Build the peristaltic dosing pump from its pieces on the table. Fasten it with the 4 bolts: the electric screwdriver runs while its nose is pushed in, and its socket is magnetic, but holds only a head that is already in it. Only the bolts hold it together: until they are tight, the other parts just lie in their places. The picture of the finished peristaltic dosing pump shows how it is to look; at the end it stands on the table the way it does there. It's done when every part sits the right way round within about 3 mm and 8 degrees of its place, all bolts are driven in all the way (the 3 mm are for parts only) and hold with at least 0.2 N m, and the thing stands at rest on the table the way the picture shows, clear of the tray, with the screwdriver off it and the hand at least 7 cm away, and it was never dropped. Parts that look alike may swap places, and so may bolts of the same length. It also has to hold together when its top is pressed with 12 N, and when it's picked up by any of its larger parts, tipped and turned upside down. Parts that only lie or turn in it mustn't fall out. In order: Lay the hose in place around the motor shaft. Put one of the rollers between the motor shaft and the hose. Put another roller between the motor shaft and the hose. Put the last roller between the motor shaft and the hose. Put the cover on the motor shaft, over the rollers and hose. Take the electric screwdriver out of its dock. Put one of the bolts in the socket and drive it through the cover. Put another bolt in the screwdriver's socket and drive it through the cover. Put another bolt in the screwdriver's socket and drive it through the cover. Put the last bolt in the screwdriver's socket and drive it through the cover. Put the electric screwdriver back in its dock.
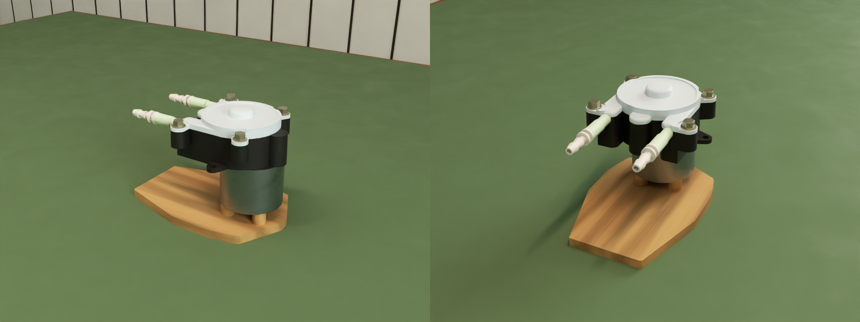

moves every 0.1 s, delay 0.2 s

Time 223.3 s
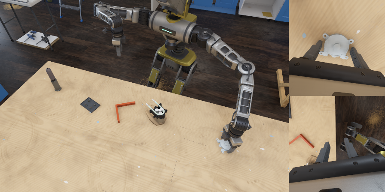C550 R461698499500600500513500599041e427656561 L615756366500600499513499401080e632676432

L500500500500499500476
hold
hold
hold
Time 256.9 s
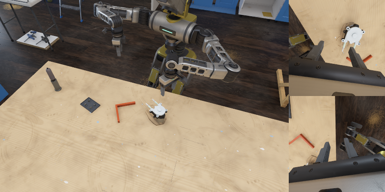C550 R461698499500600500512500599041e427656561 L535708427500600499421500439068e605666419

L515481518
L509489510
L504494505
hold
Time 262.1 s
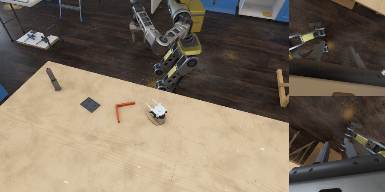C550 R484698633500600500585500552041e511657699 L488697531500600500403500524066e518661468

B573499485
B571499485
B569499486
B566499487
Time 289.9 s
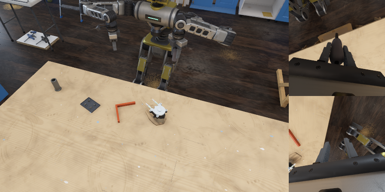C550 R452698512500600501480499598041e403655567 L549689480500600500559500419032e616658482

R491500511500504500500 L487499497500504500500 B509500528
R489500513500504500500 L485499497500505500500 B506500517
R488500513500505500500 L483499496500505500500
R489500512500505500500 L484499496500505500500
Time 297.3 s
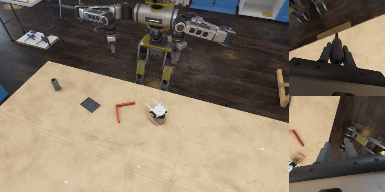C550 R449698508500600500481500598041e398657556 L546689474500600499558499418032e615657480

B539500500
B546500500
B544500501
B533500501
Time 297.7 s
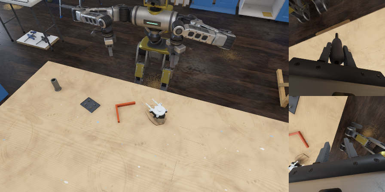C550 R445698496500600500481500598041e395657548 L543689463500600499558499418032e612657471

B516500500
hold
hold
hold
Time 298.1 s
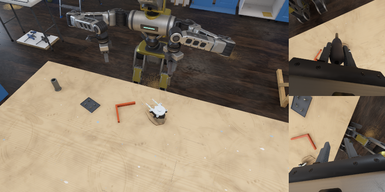C550 R441698485500600500481499598041e390657534 L539690451500600500558500418032e607657458

hold
hold
hold
hold
hold
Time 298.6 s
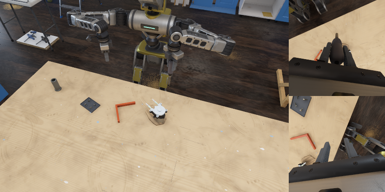C550 R442698486500600500481500598041e390657535 L539689453500600499558499418032e608657458

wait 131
L499499500
R499502498500501500500 L498499499500501500500
R497506494500504500503 L494498495500503500500e495494498
R493514487500509500500 L486497489500507500500e488488495
R489522480500513500494 L477495482500512500500e480487490
R484528473500518500500 L470494475500516500500
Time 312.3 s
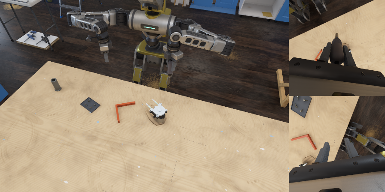C550 R441699485500600500484500599044e391657534 L538689452500600499556499417032e607656458

R482532469500521500494 L466493470500519500500e467490486
R481534466500522500500 L464493469500520500500
R482534466499522500500 L463492470499521501500e462490489
R482535465499523500500 L463493469499521501500e462486492
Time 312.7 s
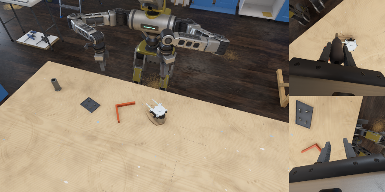C550 R435710474500600501508499600036e391661531 L526687442500600500537500407032e595651452

R482535465499523501497 L464493468499521500500
R482534465499523501507 L465494469499520500500
R482532465499523500500 L468496473499517500500
R482532464499523500500 L475497479500514501500
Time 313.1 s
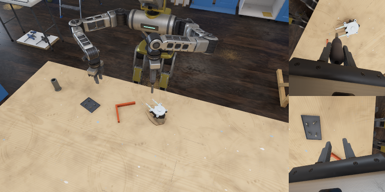C550 R426727457500600501544499590033e396668521 L508684427500600500503500400032e573646448

R482533465499521500500 L482498485500510501500
R485533471499518500500 L490498491499506501500
R488530479499513501503 L495498495
R494523490499507501500
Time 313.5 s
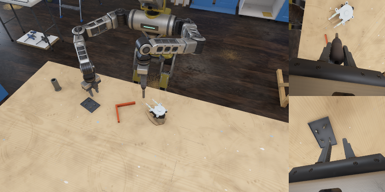C550 R419741443500600501570499571033e403675511 L499683419499600500485500401032e563646448

R499514497499502500494
R500506500
hold
R500500499
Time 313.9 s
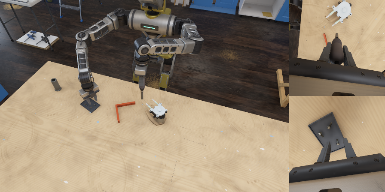C550 R416750439500600501577500564030e405679508 L498683418499600499483499401032e562646448

hold
hold
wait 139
R500500500500500500484
R500504500500501500500
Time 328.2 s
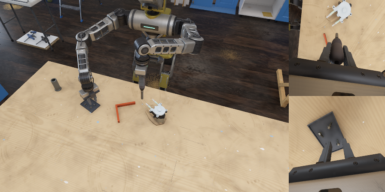C550 R416750439500600500576500565030e405679508 L498683418499600499484499401032e562646448

R499509500500502500500
R498512501500502500500
R499510501
R500507500
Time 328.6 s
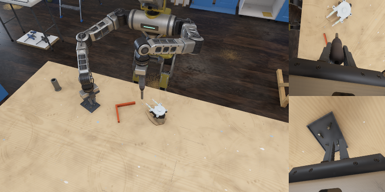C550 R416752439500600500578500563014e406680508 L498683418499600499484499401032e562646448

R501504500
R501503501500500500503
R500502501
hold
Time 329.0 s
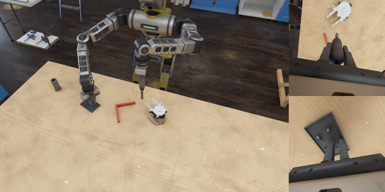C550 R416755439500600500578500563014e406681508 L498683418499600499484499401032e562646448

R500501501500500500484
hold
hold
hold
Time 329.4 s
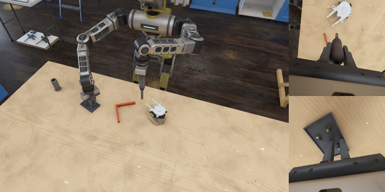C550 R416756439500600500578500563004e406681508 L498683418499600499484499401032e562646448

hold
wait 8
R500496500
R500489500
R505482498499499498500
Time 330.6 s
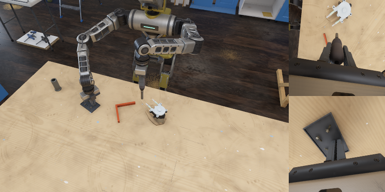C550 R416756439500600500578500563004e406681508 L498683418499600499484499401032e562646448

R517479495497497492500
R531480492495494486500
R543484490492491480500
R551487489490490477500
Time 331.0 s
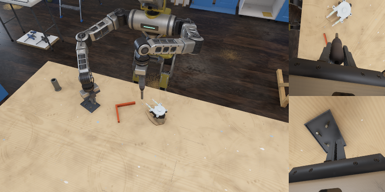C550 R421748438507600497576496565004e405679509 L498683418499600499484499401032e562646448

R554487489488489476500
R555486489487490477500
R554485488486491477500
R553484487486491477500
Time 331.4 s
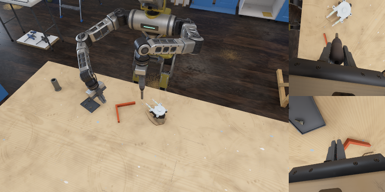C550 R443742433540590486561485577004e405684511 L498683418499600499484499401032e562646448

R553484487485491477500
R552484487484492478500
R551484487483494478500
R551483487483495478500e519526496
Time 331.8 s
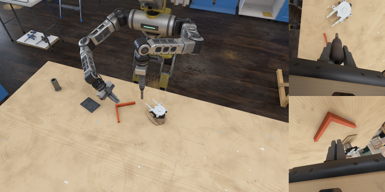C550 R463736428567571477547484587004e408691510 L498683418499600499484499401032e562646448

R551483488482495479500
R547485490484496482500
R540490492489498487500
R530496493494499492500
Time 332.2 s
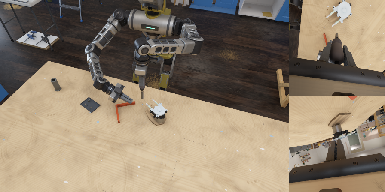C550 R485729422587540470535494593004e416702508 L498683418499600499484499401032e562646448

R519499495
R511500496
R504500498
hold
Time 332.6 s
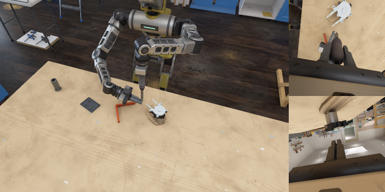C550 R498726419592524469532500595004e426708506 L498683418499600499484499401032e562646448

hold
hold
hold
hold
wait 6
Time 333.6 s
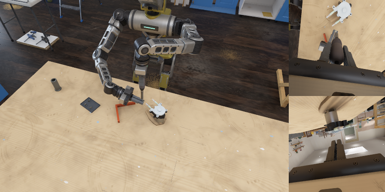C550 R499726419592524468533500595004e426708505 L498683418499600499484499401032e562646448

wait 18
R499499500499500500500
R497496497498500499500
R495494496498500498500
R497492497
R499491498
R499492499
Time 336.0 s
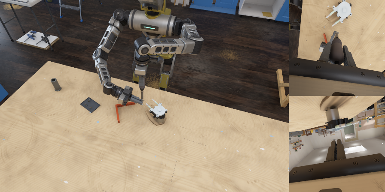C550 R498724418592522468533501595004e426708505 L498683418499600499484499401032e562646448

R499494500
R500495501
R500495501
R500497500
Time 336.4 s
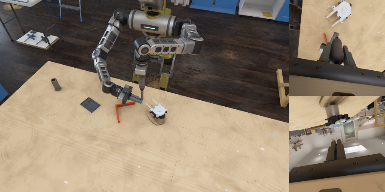C550 R498721417592522468533501595004e426707504 L498683418499600499484499401032e562646448

R500498500
R501497500
R501496500
R500494501
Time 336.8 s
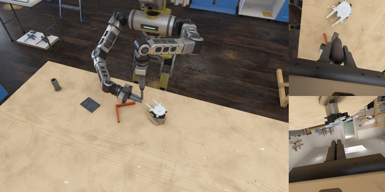C550 R498720418592522468533501594004e425706504 L498683418499600499484499401032e562646448

R500494501
R500493500 L499501500500500500500
R501493499499500499500
L500503500
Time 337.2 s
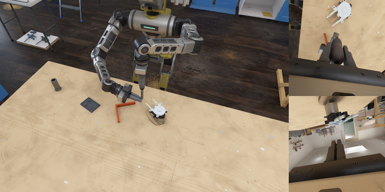C550 R498719418592523468533501594004e425706504 L498682418499600499484499401032e562646448

R501494499
hold
R500498500
R500499500
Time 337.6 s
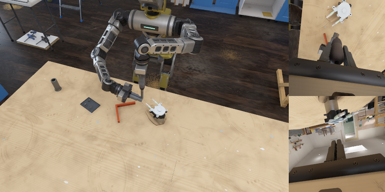C550 R498718417592523468533501594004e424705504 L498682418499600499484499401032e562646448

R500501500
R499503500
R499503500
hold
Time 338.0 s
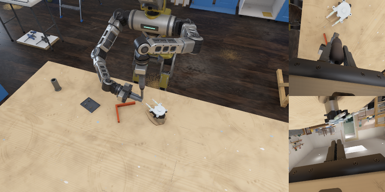C550 R498718417592522468533502594004e425705504 L498682418499600499484499401032e562646448

hold
hold
hold
hold
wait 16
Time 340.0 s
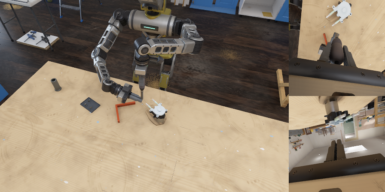C550 R498719417592522468533501594004e425706504 L498683418499600499484498401032e562646448

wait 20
R500500500500500500514
R500500500500500500512
hold
L499496500
L499491501
L504489498500500501500
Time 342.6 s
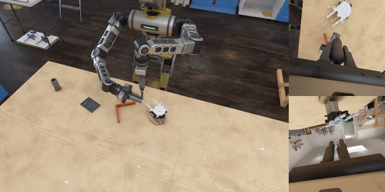C550 R498719417592522468533502594016e425706504 L498683418499600499484499401032e562646448

L512493492501500502500
R500502501 L522503485502500504500
R500505500 L531513479502500506500
R504505499 L536520475502500507500
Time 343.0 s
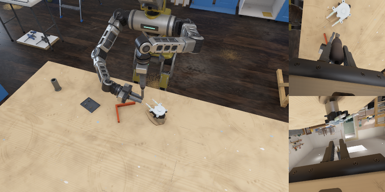C550 R498719417592522468533501594016e425706504 L500680417498600500483499401032e563645448

R511502497 L538523474502500507500
R521494494501500501500 L537523475502500507500e530514502
R532485492 L537521476502500507500
R540489491501500502500 L529519482501500505500
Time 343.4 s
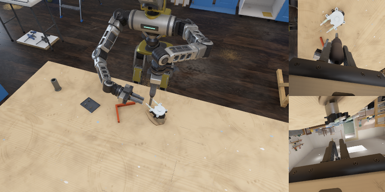C550 R500720417592522468533501594016e426706503 L514688407488599503483501401032e576652447

R542505490501500502494 L515516490
R537517490501500501500 L504510496500500500500
R530522492501500501491
R519519495
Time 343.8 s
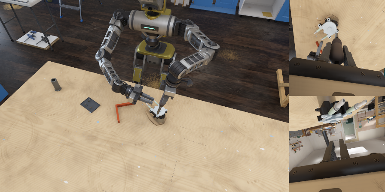C550 R517719412592525469532500595009e439704495 L526697399481598505483501401032e585657448

R508514499
R500508500 L499499500
hold
R500500500
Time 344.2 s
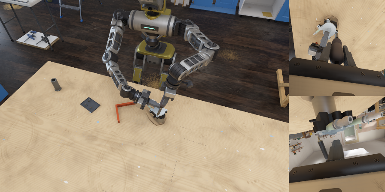C550 R524726411591526469532500595000e445705494 L526698399481598505483502401032e585657448

hold
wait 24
R500501501
R501503502 L499499500
R500505502 L498500500
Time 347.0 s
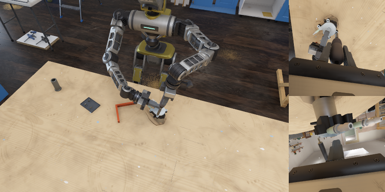C550 R524727411591526469533500595000e445706494 L526698398481598505483502401032e584657448

R500505501 L499501499
R500504501 L500502499
R501504501 L499502500
R500504501 L499502500
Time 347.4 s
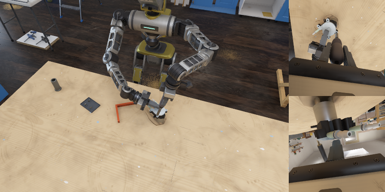C550 R524729411591526469533500595000e446707495 L526698398481598505484502401032e584658448

R499503500 L501501500
R499504500 L502501499
R500505500 L502500499
R500506500 L501500500
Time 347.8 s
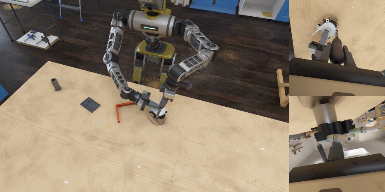C550 R524729411591525468533500595000e446707495 L526699398481598505483502401032e584658448

L499500501499500498500
R499507500 L496501501499500496500
L493501501498500494500
L492501501498500493500
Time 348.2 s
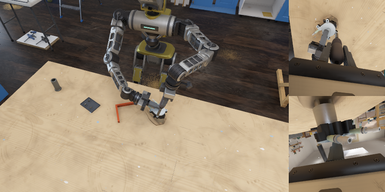C550 R524729411592525468533500595000e447707495 L525699398483599504483501401032e583658448

L491502502498500492500
L490502502497500492500
L491503503497500493500
L493504502498500495500
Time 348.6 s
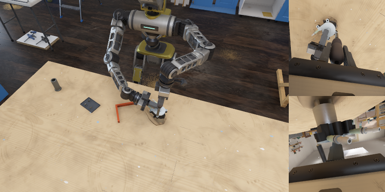C550 R524729411592524468533500595000e447707495 L522699399493600501483500401032e579656447

L496504501499500497500
hold
L500503499
hold
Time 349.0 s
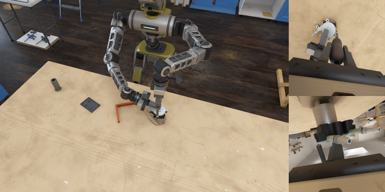C550 R524729411592524468533500595000e447707495 L519699401499600498483498401032e575655447

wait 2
L500502499
L500501499
L500498499501500501500
L502495499501500502500
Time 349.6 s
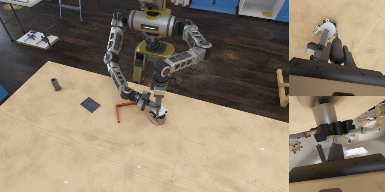C550 R524729411592524468533500595000e447707495 L519699400499600498483498401032e575655447

L506494498502500505500
L510495496503500508500
L512498495503500510500
L511498496503500510500
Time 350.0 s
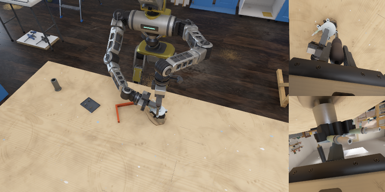C550 R524729411592524468532500595000e447707495 L521697400494600500483499401032e578655447

L508498497503500507500
L504499498502500504500
L502500499
L501499499500500501500
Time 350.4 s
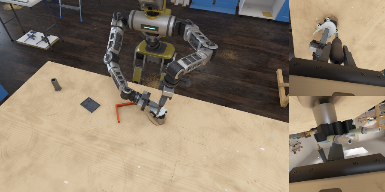C550 R524729411592524468532500595000e447707495 L525696399482598505483502401032e583657448

hold
hold
L500500500
hold
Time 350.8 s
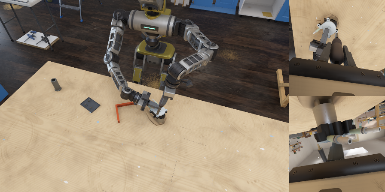C550 R524729411592524468533500595000e447707495 L525696398481598505483502401032e583657448

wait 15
L500501499
L500503500
L500505500
L501505500
L501504499
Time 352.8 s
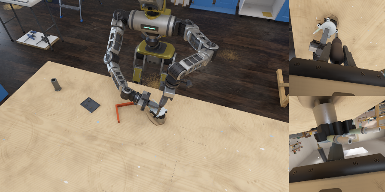C550 R524729411592524468533500595000e447707495 L525698399481598505483502401032e584658448

L501503499
L501503499
L501502499
L501502499
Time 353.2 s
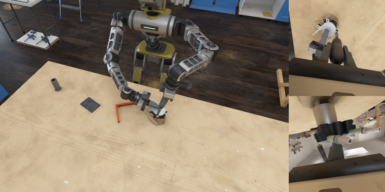C550 R524729411592524468533500595000e447707495 L526699398481598505483502401032e584658448

L502502498
L502502498500500499500
L500502499499500497500
L496502501498500495500
